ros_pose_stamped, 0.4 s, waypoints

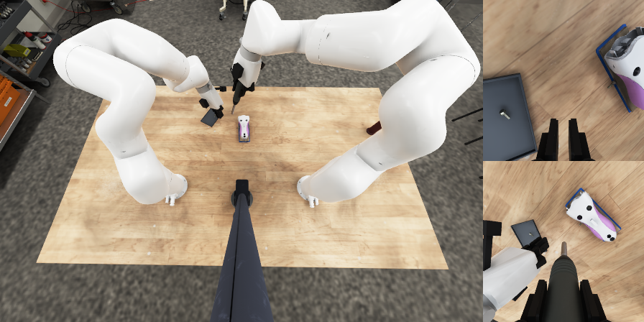R 426 17 260, -5 26 -97, -72 -68 -14, 32. L 446 130 70, -21 -32 -92, -53 -76 38, 10. Camera -104 1 782, 36 1 -93, 1 -100 0
right_pose: {position: {x: 0.4257, y: 0.0166, z: 0.2599}, orientation: {x: -0.913, y: 0.387, z: 0.072, w: 0.110}}
right_gripper: {position: 0.0318}
left_pose: {position: {x: 0.4460, y: 0.1304, z: 0.0700}, orientation: {x: 0.936, y: -0.292, z: -0.056, w: 0.187}}
left_gripper: {position: 0.0100}

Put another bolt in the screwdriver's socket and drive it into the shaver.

right_pose: {position: {x: 0.4307, y: 0.0245, z: 0.2884}, orientation: {x: -0.889, y: 0.408, z: 0.121, w: 0.167}}
right_gripper: {position: 0.0200}
left_pose: {position: {x: 0.4740, y: 0.1568, z: 0.0710}, orientation: {x: 0.983, y: -0.128, z: -0.128, w: 0.029}}
left_gripper: {position: 0.0094}
